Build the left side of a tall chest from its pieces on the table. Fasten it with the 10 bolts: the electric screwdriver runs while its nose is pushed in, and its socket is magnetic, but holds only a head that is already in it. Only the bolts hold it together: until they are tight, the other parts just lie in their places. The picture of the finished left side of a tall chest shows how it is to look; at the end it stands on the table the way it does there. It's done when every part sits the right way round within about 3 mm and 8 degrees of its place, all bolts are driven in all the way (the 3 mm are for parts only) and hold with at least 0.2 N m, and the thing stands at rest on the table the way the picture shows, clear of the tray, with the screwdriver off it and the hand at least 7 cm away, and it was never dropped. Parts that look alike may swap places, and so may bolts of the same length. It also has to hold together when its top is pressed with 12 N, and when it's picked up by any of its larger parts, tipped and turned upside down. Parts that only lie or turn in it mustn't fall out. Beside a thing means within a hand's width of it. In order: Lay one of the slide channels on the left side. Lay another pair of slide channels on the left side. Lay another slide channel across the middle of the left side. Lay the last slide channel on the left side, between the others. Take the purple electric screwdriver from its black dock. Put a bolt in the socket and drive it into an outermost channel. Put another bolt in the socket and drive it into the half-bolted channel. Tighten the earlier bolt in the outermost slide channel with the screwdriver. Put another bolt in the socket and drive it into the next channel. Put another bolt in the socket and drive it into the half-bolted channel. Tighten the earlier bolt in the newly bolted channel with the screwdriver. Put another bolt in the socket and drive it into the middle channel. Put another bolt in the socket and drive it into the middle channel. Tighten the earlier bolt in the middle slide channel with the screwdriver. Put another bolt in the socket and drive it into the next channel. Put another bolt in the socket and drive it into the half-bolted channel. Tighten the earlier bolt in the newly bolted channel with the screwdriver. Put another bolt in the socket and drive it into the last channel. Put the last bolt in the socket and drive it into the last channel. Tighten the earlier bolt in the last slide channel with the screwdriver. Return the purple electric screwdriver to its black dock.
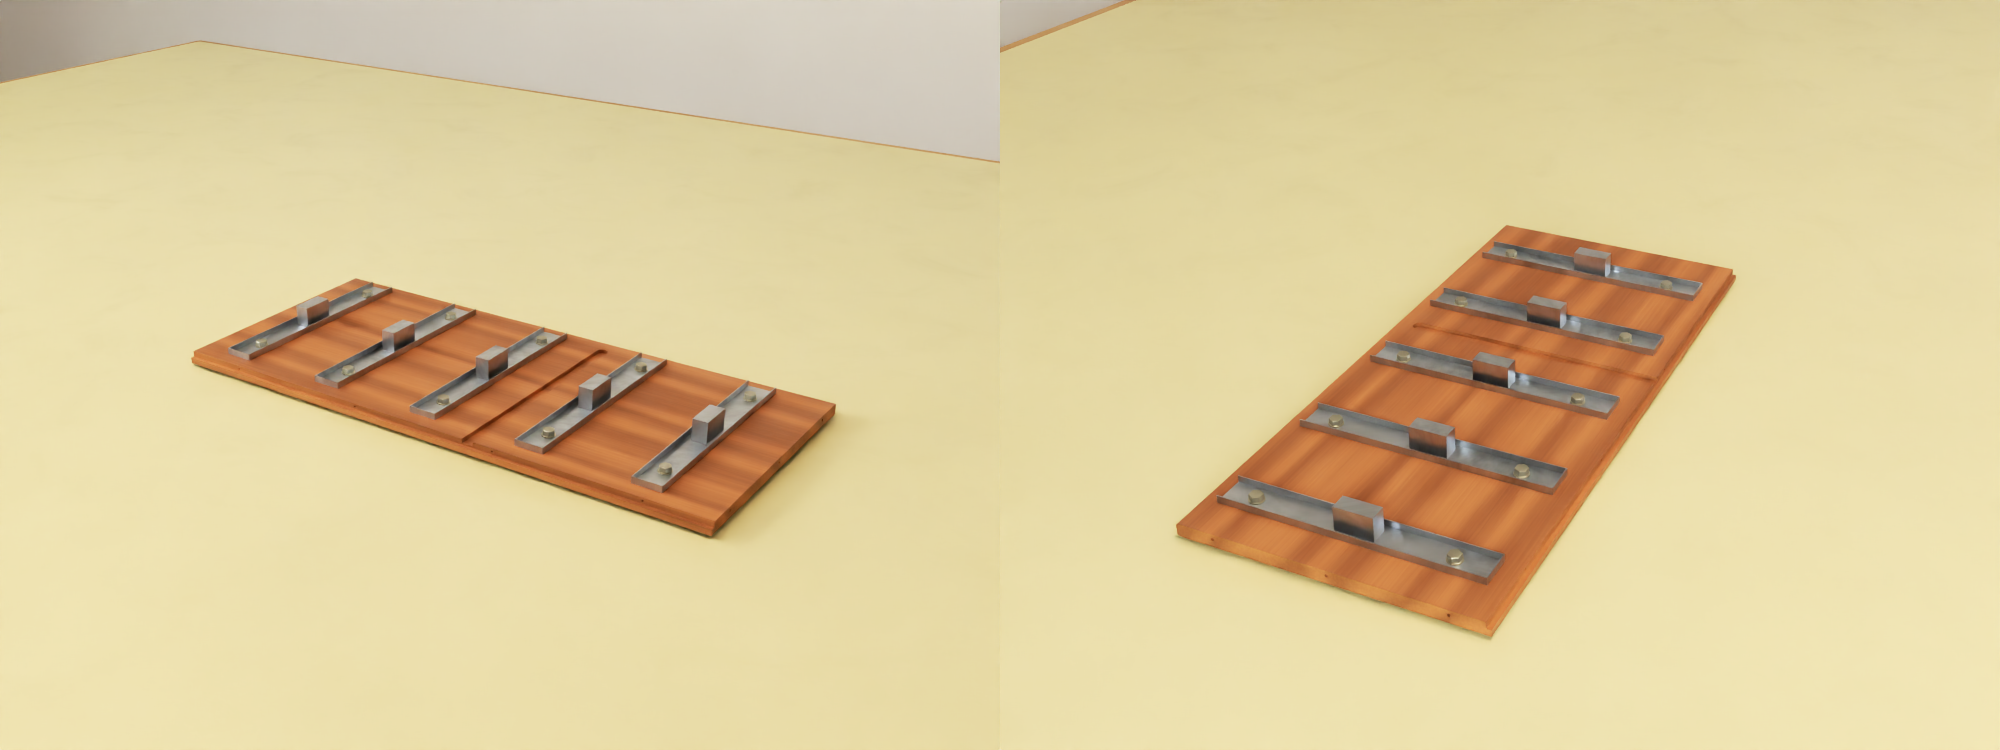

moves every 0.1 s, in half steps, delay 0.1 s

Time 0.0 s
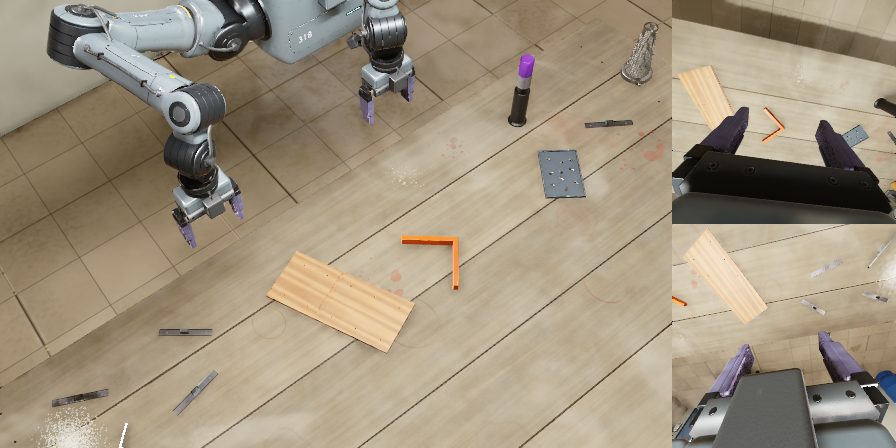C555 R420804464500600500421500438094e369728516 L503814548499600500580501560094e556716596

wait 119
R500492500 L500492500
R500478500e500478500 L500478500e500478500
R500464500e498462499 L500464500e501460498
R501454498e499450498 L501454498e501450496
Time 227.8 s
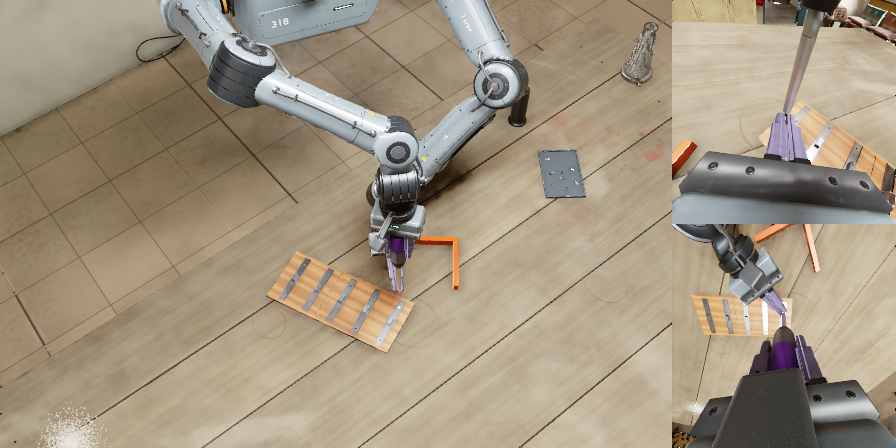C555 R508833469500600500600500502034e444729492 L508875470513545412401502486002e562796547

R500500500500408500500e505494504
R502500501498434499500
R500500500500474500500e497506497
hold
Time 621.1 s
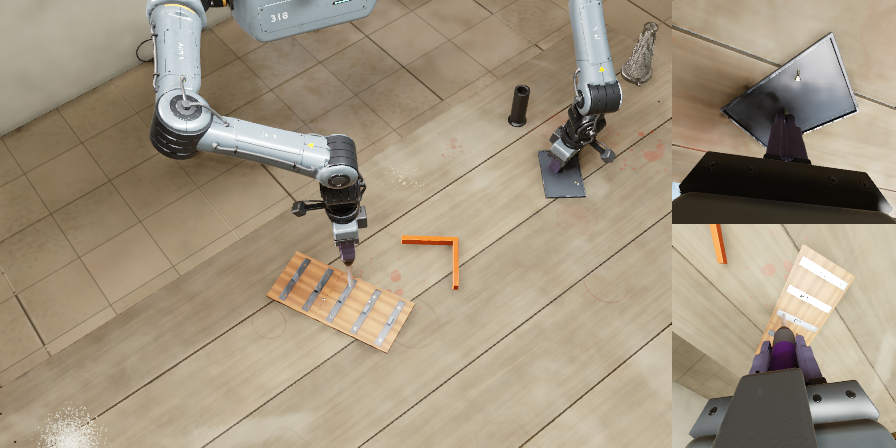C555 R480853483501600500514500401034e415749481 L607891566486598514430501429002e604766602

hold
hold
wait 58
L498498499
L498488499
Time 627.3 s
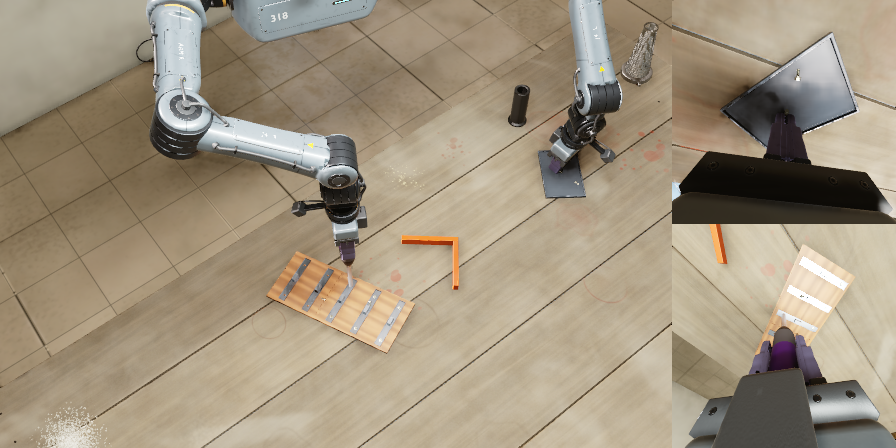C555 R480853483501600500514500401034e415749481 L606891566486598514430501429002e604766603

L498472499
L495454494500502500500
L488446486497506503500
L469458470492514506500
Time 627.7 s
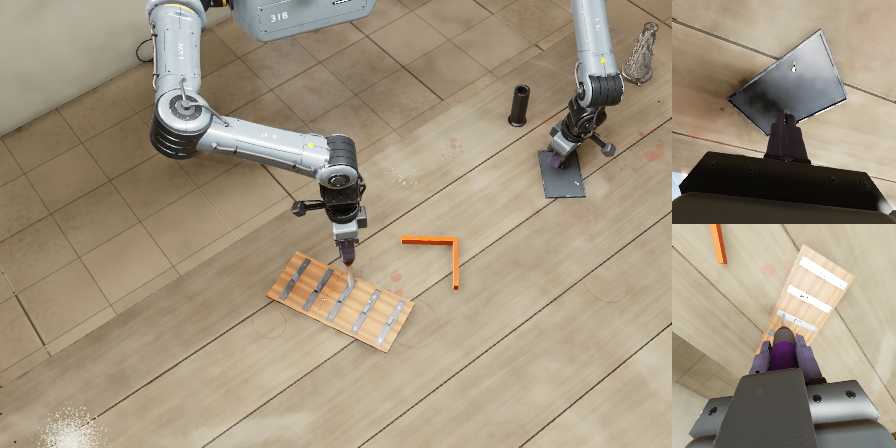C555 R480853483501600500514500401034e415749481 L604880564486598513427498431002e605761606

R500500500 L451478454489522509500
R500502500 L433492438486528510500
R500504500 L425498429482530511500
L423502429482532511500
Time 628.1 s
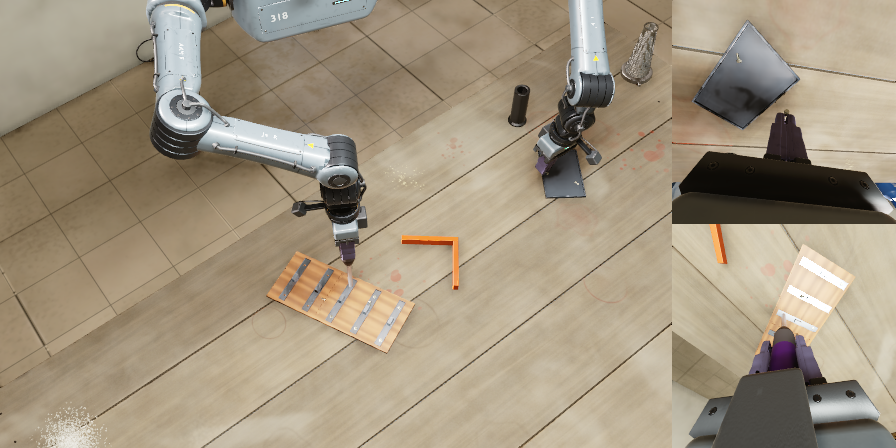C555 R481853482501600501514501401034e415749481 L589879550480598505415485450002e605762603

R499506502 L423502429480534511500e496516463
L424500427479532508500
R500506500 L425498429479530508500
L425500429479532508500
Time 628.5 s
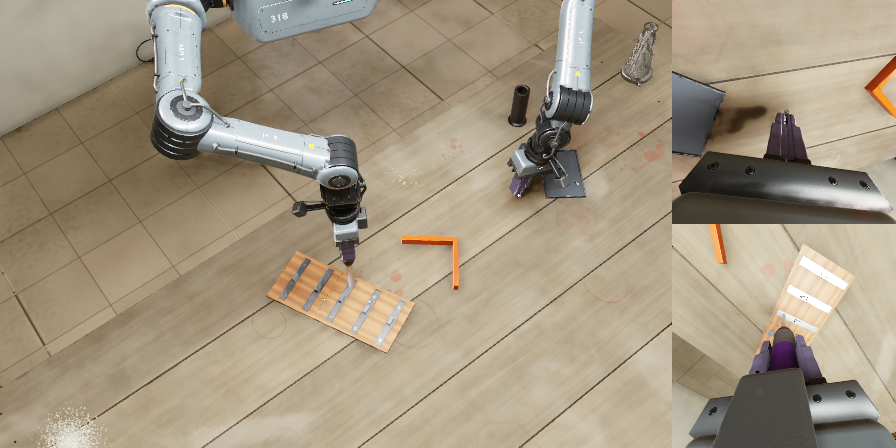C555 R481853482500600501514501401034e415750481 L574879536474597497407474472002e604766595

R499506502 L425500429479532506500
L423500429477530506500
L423500431477530506500
L425500431477532506500e484518451
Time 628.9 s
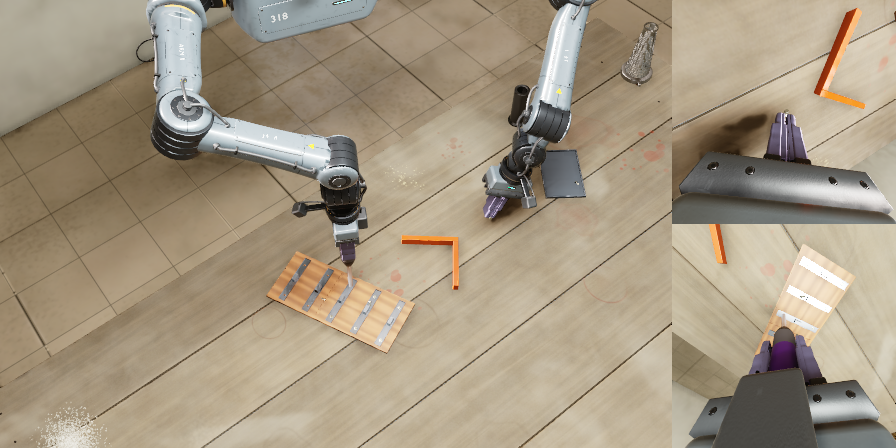C555 R481853483500600500514500401034e415750481 L556879520468594488405467501002e600772586

L426500427476530503500
L426500427474530503500
R499506502 L423500429474530503500
L422500428475530501500
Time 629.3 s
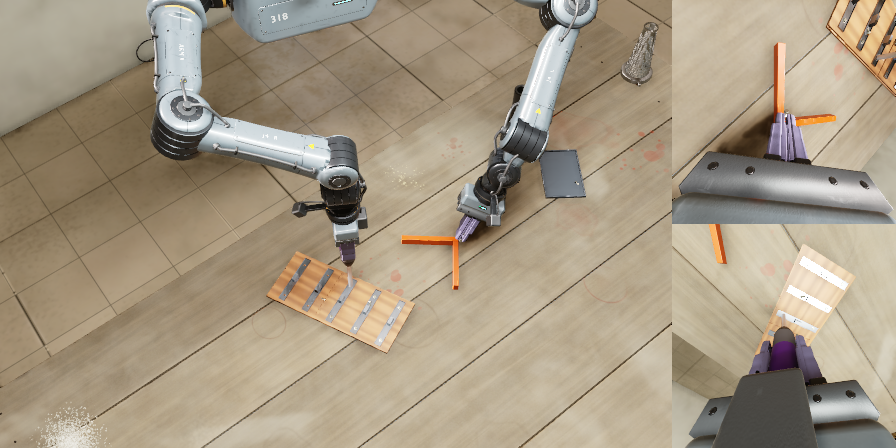C555 R481853483500600500514500401034e415750481 L539879504461590479410468529002e595776574

L422500428475528499500
L423500429473528498500
R499506502 L425500431473528500500
L425498431473528498500
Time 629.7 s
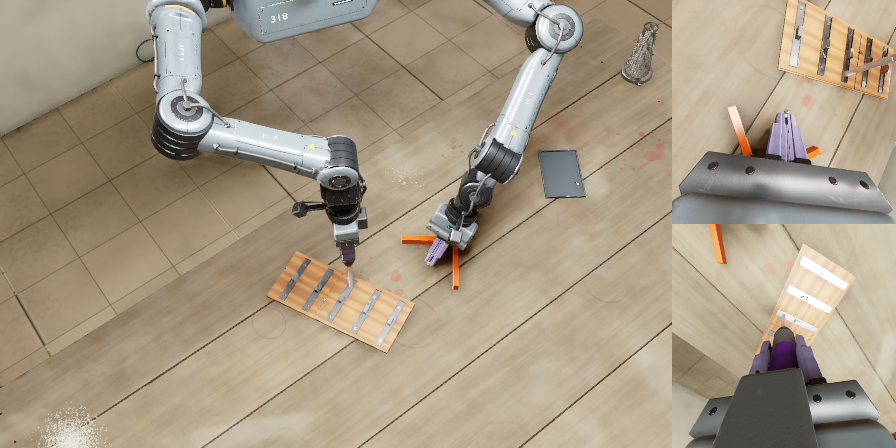C555 R481853483500600500514500401034e415750481 L519879486455584470421478557002e586782563

R499506502 L425496431471526498500
L427496432472526496500
R499508502 L433498438474524496500
L445500446478518497500
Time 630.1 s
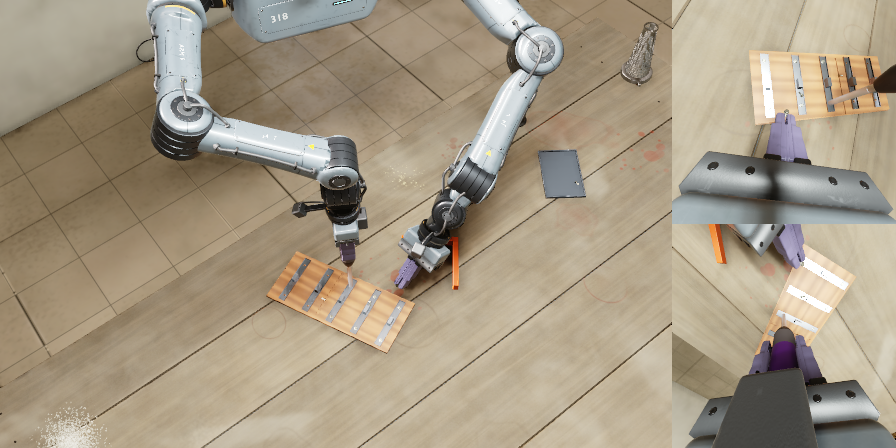C555 R481854483500600500514500401034e415750481 L505878473451579463432492573002e576785552

L456506458484514497500
L464514466489510497500
R500506500 L471522472492506498500
L476532482496504499500
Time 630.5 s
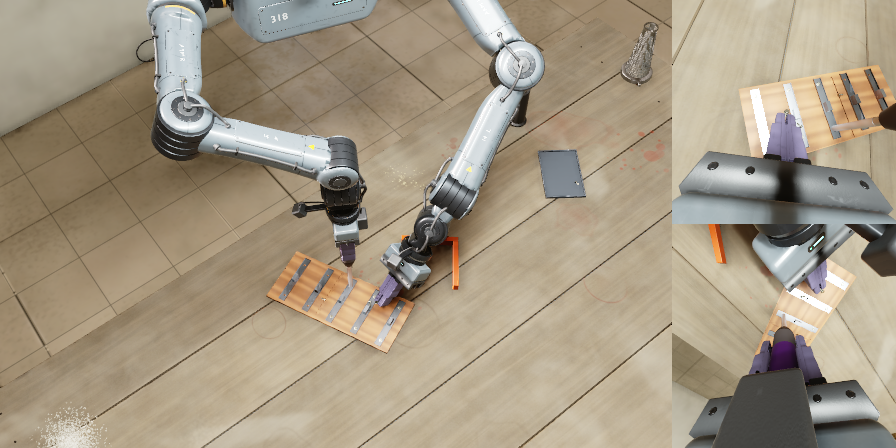C555 R481854482500600501514501401034e415750481 L495882464449576460439501579002e566788546

L481532486
R499506502 L488526490
L495518494
L499510498
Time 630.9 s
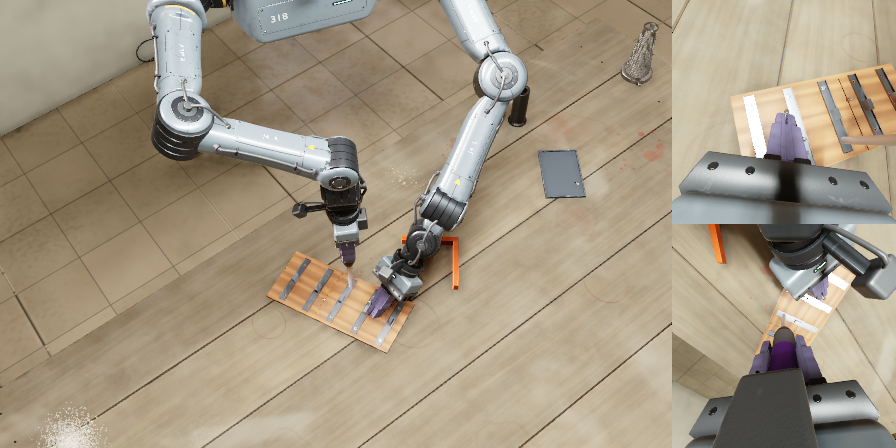C555 R481854483500600501514500401034e415750481 L493887462449576460439501579002e560791544

L498508499
L498508499
L500506500
R499508502
